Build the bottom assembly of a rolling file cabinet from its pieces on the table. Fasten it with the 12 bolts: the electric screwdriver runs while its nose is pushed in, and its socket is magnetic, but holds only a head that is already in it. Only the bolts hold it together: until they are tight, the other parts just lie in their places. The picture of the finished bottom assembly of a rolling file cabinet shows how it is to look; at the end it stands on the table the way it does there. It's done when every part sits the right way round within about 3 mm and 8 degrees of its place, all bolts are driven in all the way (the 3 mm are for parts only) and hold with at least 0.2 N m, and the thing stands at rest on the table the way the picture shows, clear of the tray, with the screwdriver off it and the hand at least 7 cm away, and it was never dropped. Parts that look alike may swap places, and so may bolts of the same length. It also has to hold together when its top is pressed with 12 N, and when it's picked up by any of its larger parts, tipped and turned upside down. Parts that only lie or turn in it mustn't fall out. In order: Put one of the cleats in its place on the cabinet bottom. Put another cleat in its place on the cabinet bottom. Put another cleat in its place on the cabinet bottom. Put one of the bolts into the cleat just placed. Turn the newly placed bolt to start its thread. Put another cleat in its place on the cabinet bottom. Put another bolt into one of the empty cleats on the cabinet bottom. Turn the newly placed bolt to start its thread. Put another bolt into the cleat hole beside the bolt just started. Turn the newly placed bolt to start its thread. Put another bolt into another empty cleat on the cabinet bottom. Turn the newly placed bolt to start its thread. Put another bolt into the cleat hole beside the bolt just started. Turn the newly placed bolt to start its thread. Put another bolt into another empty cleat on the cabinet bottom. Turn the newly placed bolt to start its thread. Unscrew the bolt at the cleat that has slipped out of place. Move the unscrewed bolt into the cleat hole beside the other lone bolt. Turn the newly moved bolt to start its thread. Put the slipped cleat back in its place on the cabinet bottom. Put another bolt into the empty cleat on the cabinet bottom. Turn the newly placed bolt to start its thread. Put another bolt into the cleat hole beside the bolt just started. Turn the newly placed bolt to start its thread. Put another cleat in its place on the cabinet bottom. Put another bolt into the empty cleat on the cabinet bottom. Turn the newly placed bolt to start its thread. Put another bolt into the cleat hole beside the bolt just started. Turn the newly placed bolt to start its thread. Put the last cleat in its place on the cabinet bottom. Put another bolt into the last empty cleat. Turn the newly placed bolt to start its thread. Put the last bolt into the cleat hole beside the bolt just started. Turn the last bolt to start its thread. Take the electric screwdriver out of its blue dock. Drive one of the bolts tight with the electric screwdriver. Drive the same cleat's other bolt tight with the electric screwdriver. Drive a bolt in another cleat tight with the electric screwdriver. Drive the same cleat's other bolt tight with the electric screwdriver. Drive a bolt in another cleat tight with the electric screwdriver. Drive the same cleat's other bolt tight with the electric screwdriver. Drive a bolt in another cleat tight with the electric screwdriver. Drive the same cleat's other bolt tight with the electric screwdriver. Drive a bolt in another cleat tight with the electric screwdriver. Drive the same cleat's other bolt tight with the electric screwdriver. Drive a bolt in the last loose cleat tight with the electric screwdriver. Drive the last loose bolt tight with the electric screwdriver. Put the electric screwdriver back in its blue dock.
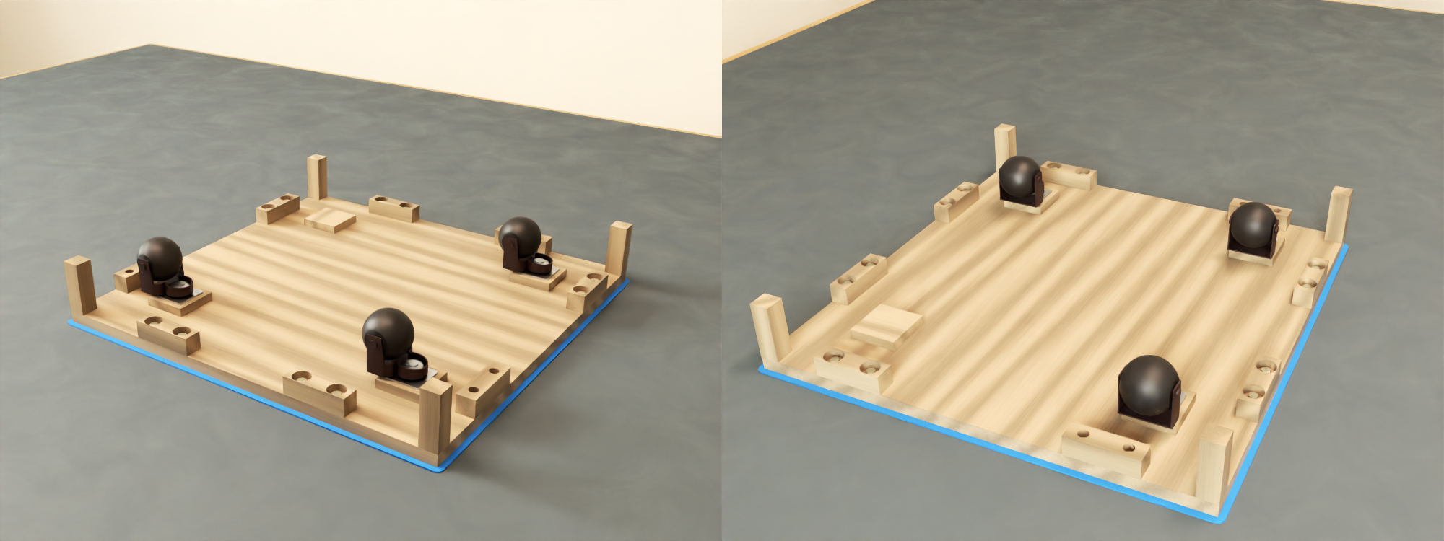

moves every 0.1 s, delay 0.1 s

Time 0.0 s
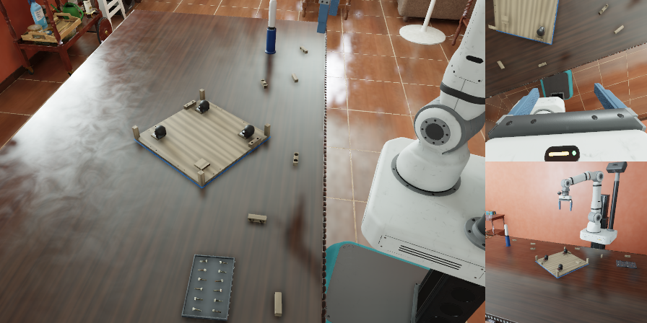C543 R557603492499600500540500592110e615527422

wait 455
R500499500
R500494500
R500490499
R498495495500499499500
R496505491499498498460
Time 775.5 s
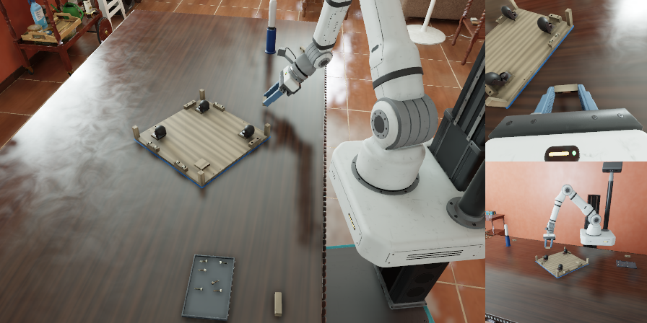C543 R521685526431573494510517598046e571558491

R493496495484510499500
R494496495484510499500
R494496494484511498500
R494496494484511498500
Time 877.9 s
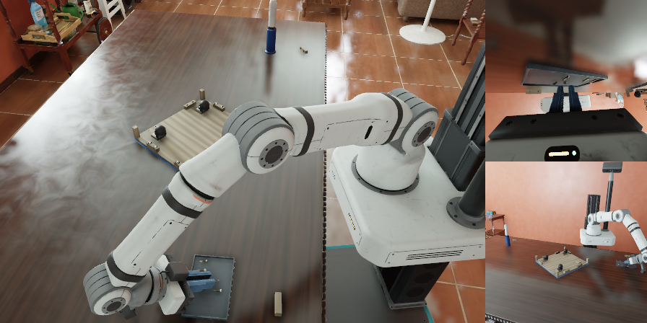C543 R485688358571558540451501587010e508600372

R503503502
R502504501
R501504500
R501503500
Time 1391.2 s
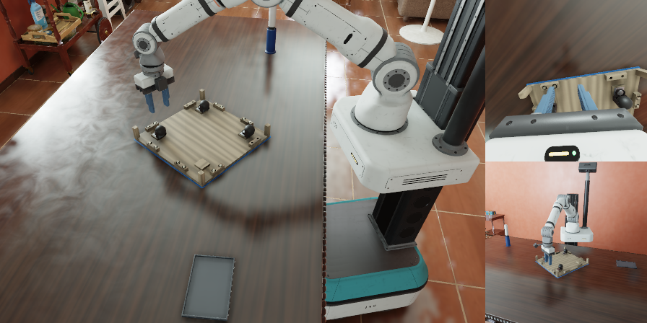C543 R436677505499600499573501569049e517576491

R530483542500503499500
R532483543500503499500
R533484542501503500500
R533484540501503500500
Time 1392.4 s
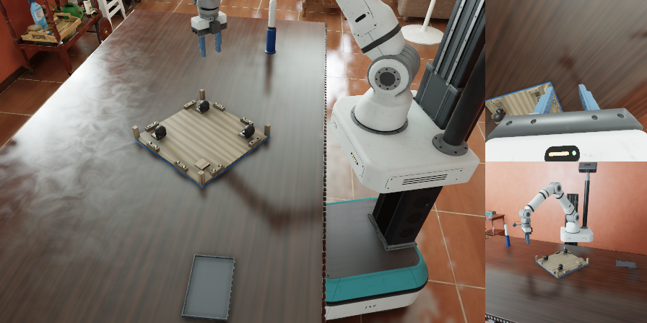C543 R478655560499600500581501558050e546553515

R531484542500503499500
R530484542500503499500
R530484542500503500500
R531484541500503500500
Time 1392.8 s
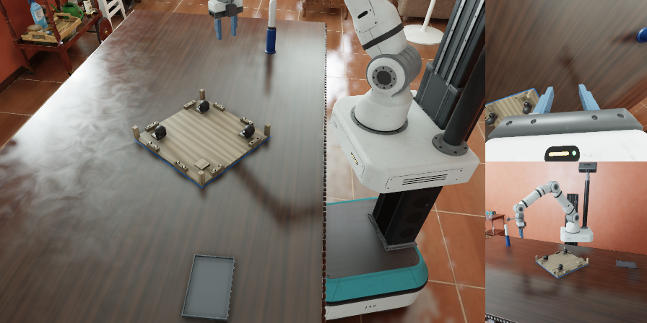C543 R489650576499600499584501555050e552551520

R531485541501503500500
R530485541501503500500
R530484541500503500500
R531484540500503499500
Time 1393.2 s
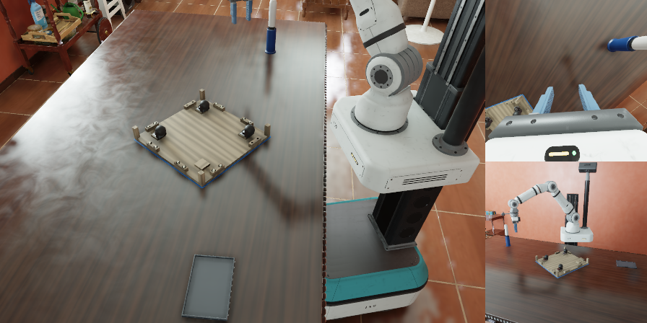C543 R504642596499600500586501551050e560552529

R531484540500503499500
R530485540500503500500
R528486541500503500500
R528486541
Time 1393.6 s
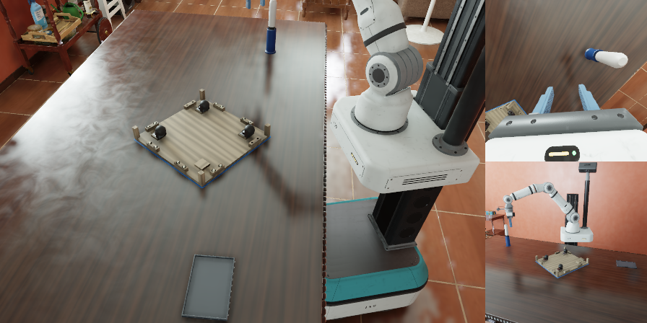C543 R517635613499600499588501547050e565555537

R526489537501502500500
R523492533501503500500
R519494526
R515497521500501499500
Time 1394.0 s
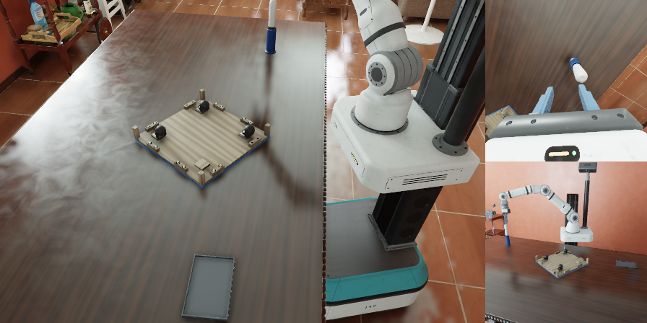C543 R527631627499600500590501544050e568561545

R510500513500501500500
R505504507
R502504502
hold
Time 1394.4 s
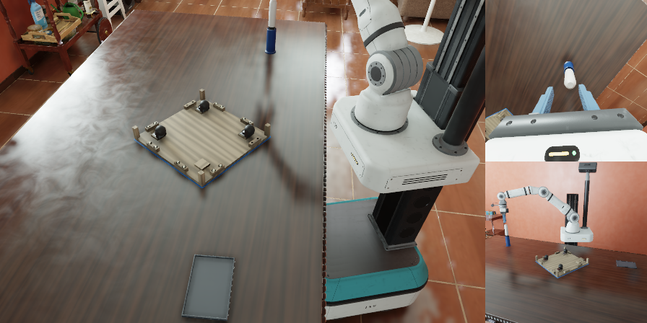C543 R530632631499600500590501543050e569563548

hold
hold
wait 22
R503502500
R507505500
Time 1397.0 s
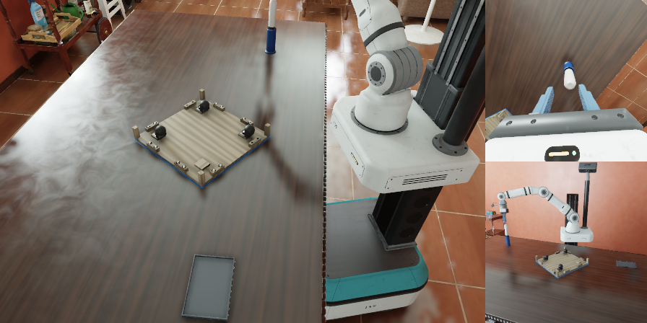C543 R530633631499600500590501543050e569563548

R507511500
R504518500
R501525501
R501529501
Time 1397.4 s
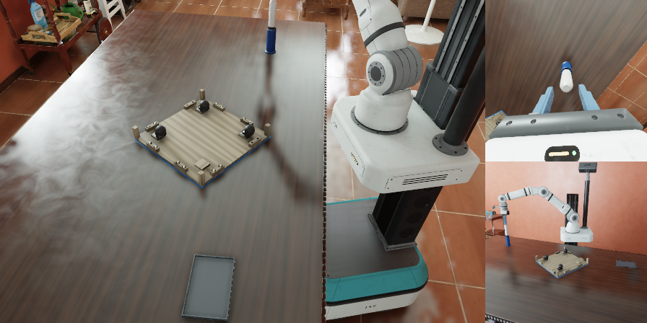C543 R532640631499600500590501543050e570564549

R501529500
R500528500
R499523500
R500518499
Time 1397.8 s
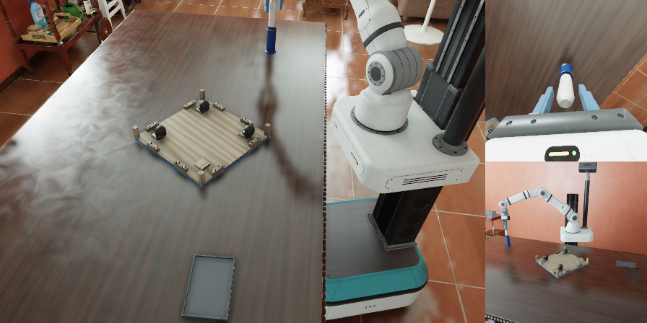C543 R532652632499600500590501543050e569567551

R500513499
R500509500
R500504500
hold
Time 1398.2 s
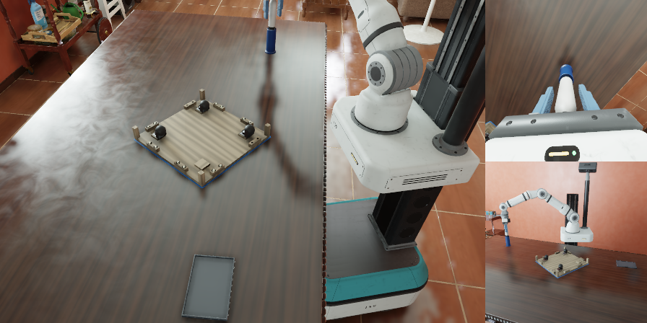C543 R532656631499600500590501543050e569568551

hold
R500500500500500500460
R500500500500500500460
R500500500500500500460
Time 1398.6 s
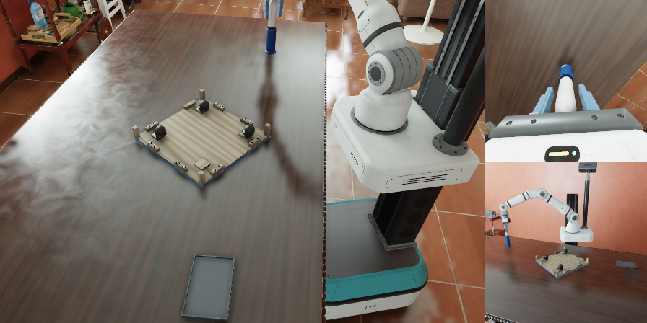C543 R532656631499600500590501543043e569568551

R500500500500500500460
R500500500500500500466
hold
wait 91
R500495500
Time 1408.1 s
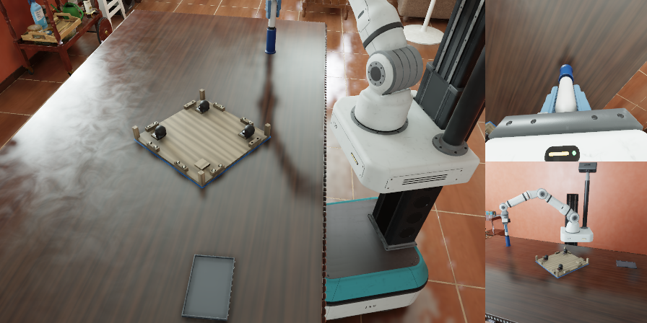C543 R532656631499600500590501543030e569568551

R500489500
R500478499
R499470499
R499462499
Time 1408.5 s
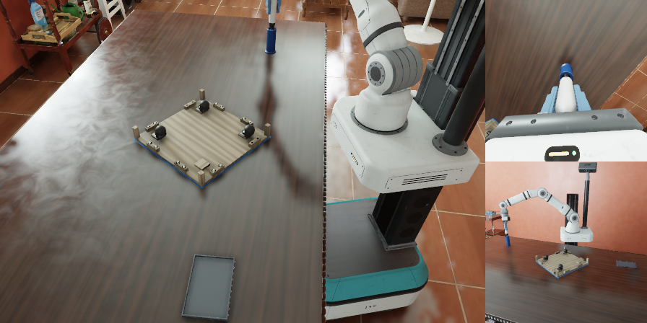C543 R532648631499600500590501543030e569565550

R499457499
R498457494500499500500
R494462487500497500500
R485477473500495500500
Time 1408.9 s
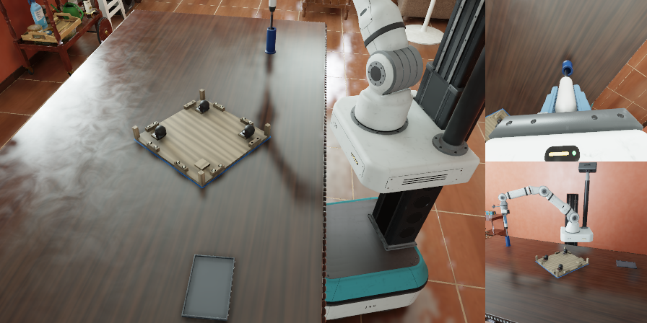C543 R531631629500600501589500545030e570560545

R476494458499492500500
R473504454500490500500
R473506454500490500500
R475505454499491500500
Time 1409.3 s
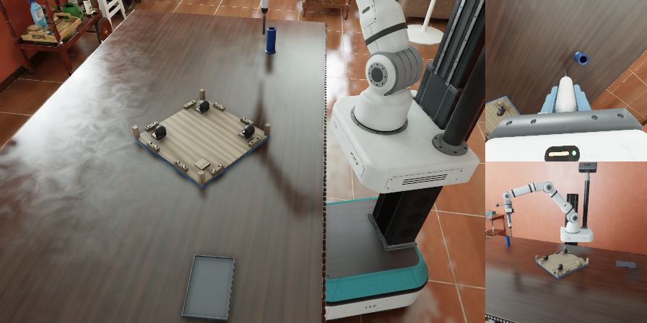C543 R520631610499600501583500556030e568551533

R475505452499491500500
R475505452500490500500
R476505452500490500500
R476505453499490500500
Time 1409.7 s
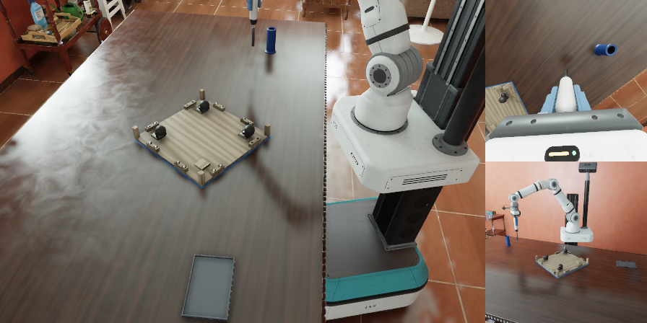C543 R510634590500600500574500567030e565545522

R475505453499490500500
R475507453500490500500
R476508453500491500500
R475508453500491500500
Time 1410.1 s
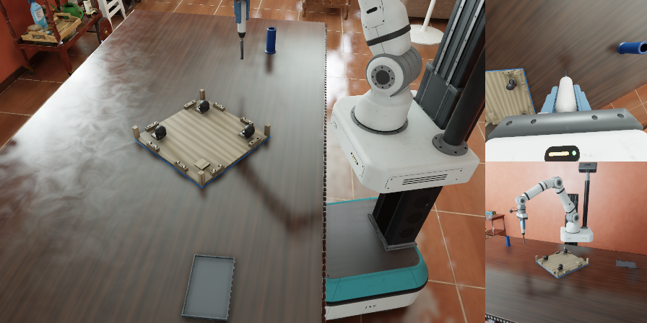C543 R499637570500600500563500577030e562542513

R474508454500490501500
R474508454499490500500
R474507453499490500500
R475507454500491500500
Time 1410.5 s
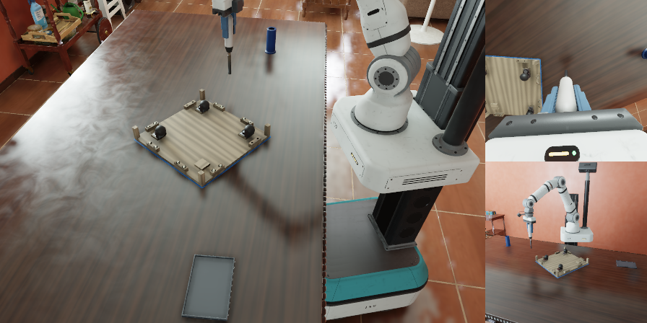C543 R488641550500600500551500586030e558541505

R477507457500491500500
R480507462499492500500
R482506467499493501500
R485506473500495501500
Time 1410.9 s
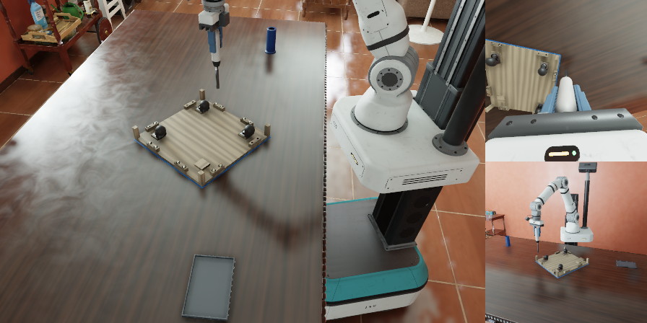C543 R479645533500600500541500591030e553542499

R488505479500496500500
R491505486500497500500
R495505492
R499503496
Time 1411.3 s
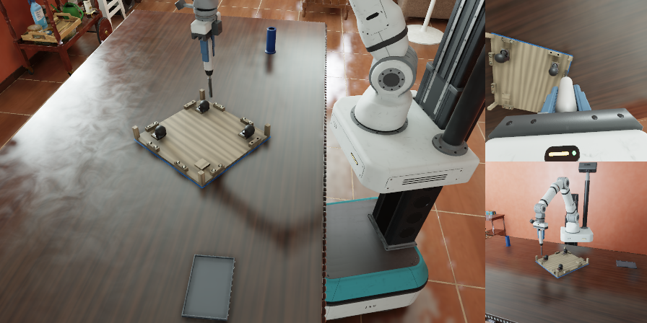C543 R475647527500600500537500593030e551543497

R500501499
hold
hold
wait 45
R503500499
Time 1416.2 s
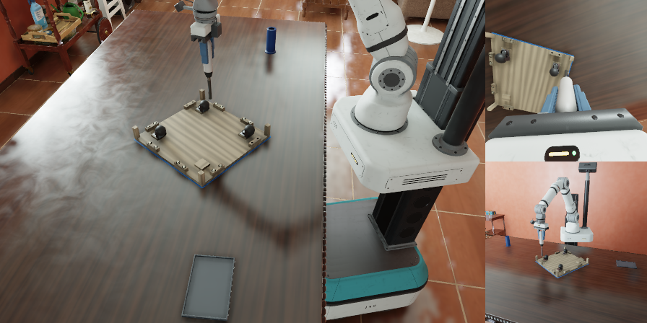C543 R475648526500600500537500593030e550543497

R507501497
R510502496
R511503496
R508504497
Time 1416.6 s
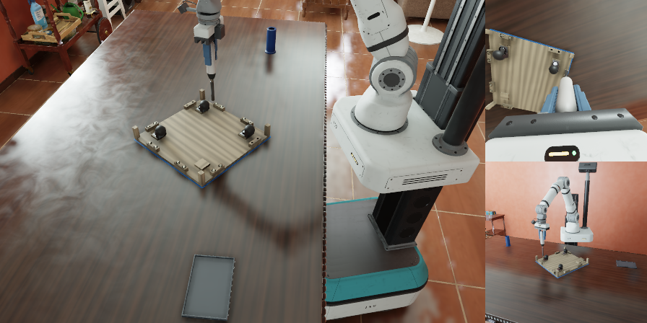C543 R478649525499600500537500593030e552542496

R505505498
hold
hold
hold
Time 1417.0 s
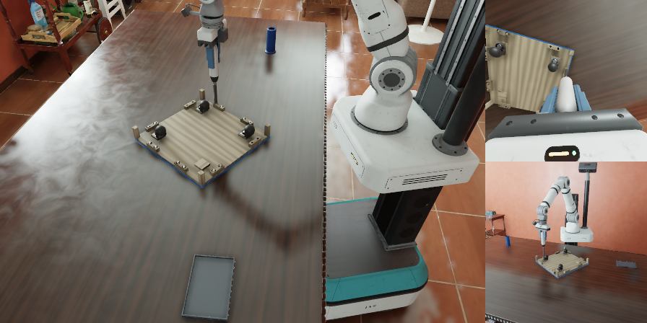C543 R479651524500600500537500593030e553542496

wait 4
R500500500
R500502500
R500504500
R500505500
R500505500
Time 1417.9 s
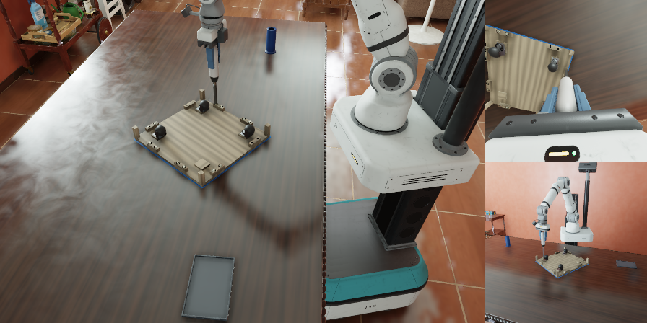C543 R479651524500600500537500593030e552542497

hold
hold
R500504499
R500505499
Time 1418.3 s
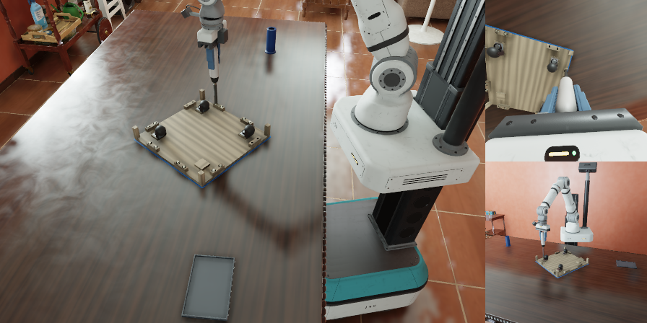C543 R479652525500600501537499593030e552542496

hold
hold
hold
hold
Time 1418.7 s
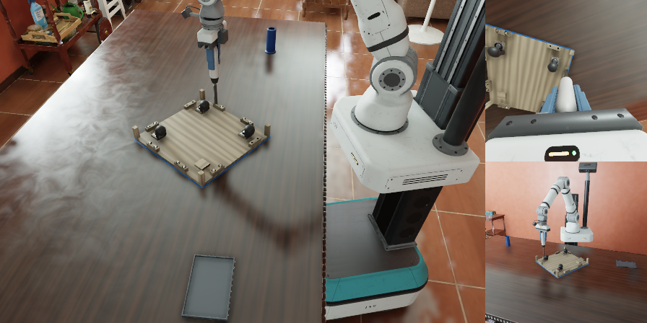C543 R479652524500600500537500593030e552542497

hold
R500504501
hold
hold
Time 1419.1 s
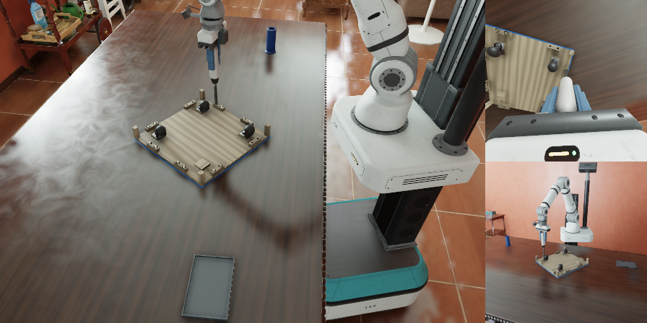C543 R479652524500600499537501593030e552542497

hold
R499503500
hold
hold
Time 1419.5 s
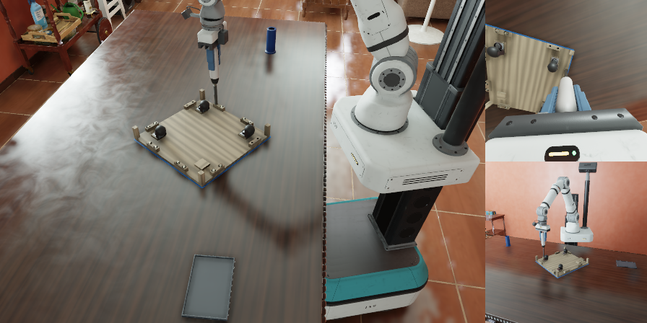C543 R479652524500600499537501593030e552543497

hold
R500504500
hold
R500504500
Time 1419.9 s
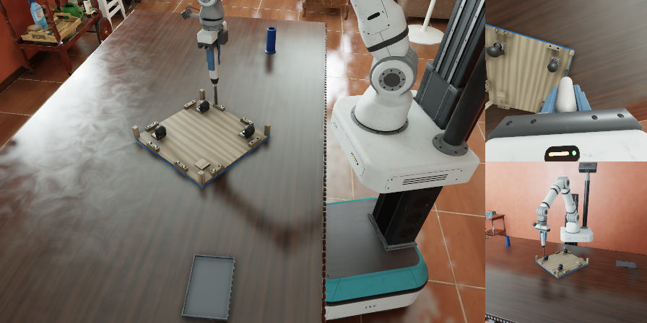C543 R479653524500600500537500593030e551543497

hold
R500504501
R500505501
hold
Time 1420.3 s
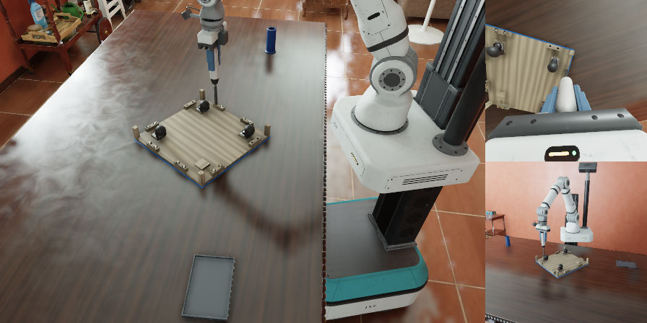C543 R479653524500600499537501593030e551543497

hold
hold
hold
R499505500
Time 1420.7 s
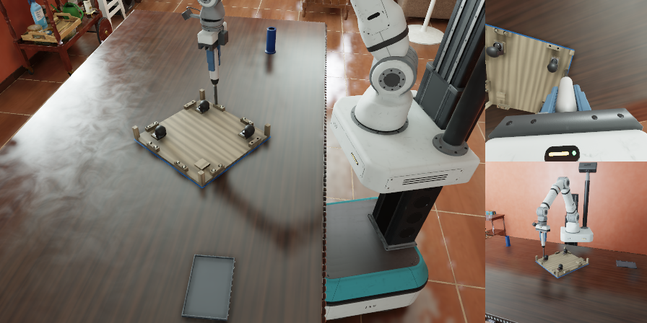C543 R479653524500600499537501593030e551543497

hold
hold
hold
hold
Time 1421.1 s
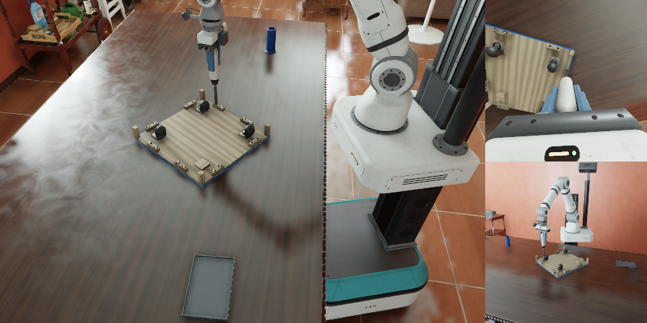C543 R479653524500600500537500593030e551543497

hold
R500505500
hold
hold
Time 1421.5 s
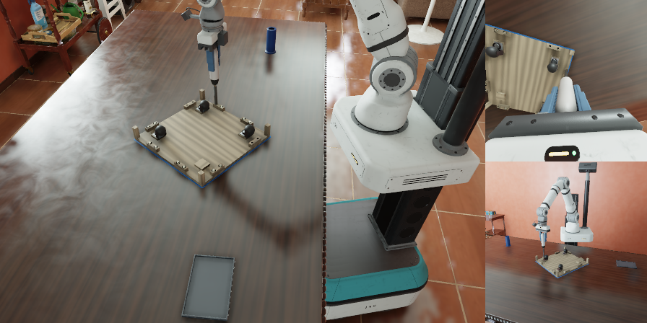C543 R479653524500600500537500593030e551543497

hold
hold
R500505501
hold
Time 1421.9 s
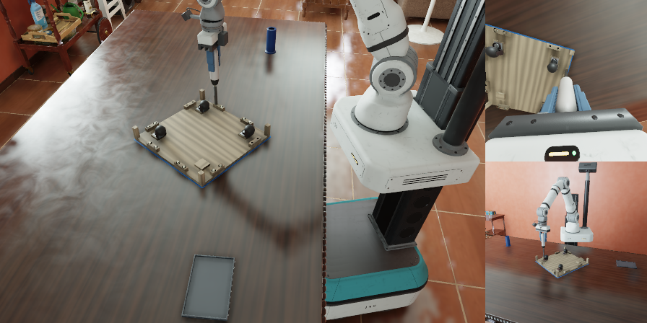C543 R479654524500600500537500593030e551543497

hold
hold
R499505500
hold
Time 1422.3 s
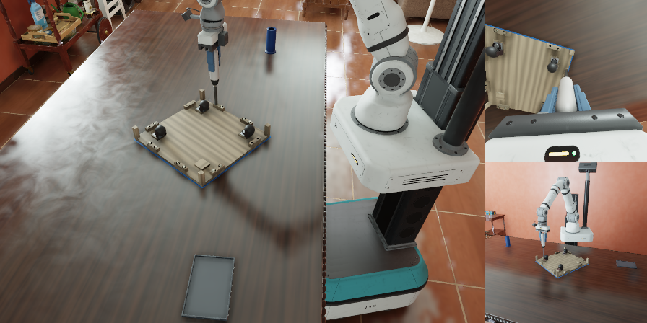C543 R479654524500600499537501593030e551543497

hold
R500505500
hold
hold
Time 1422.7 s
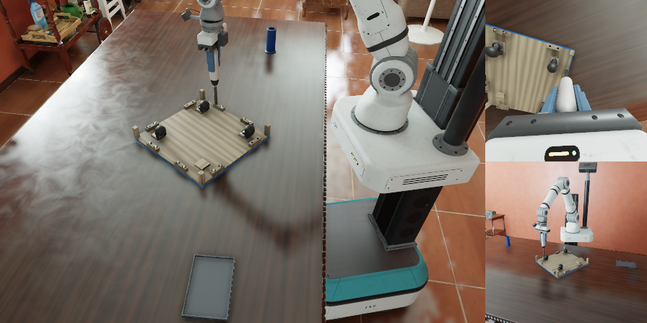C543 R479654524500600500537500593030e551543497

hold
hold
hold
R500505501
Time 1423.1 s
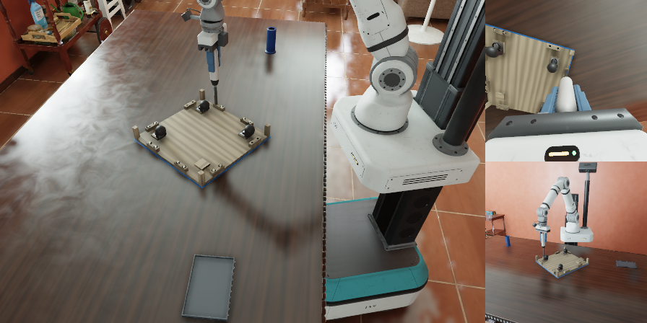C543 R479654524500600500536500593030e551543497

hold
R500505500500500500500
hold
hold
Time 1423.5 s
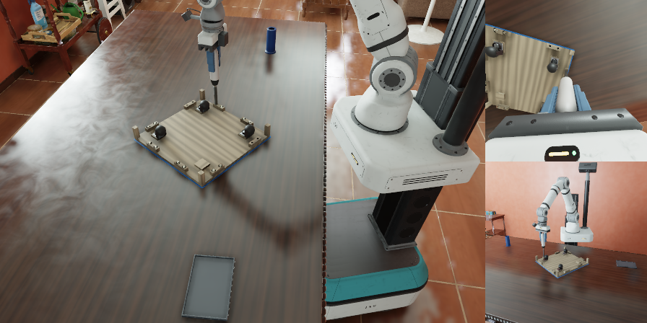C543 R479654524500600500536501593030e551543497

hold
hold
hold
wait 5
R499500501
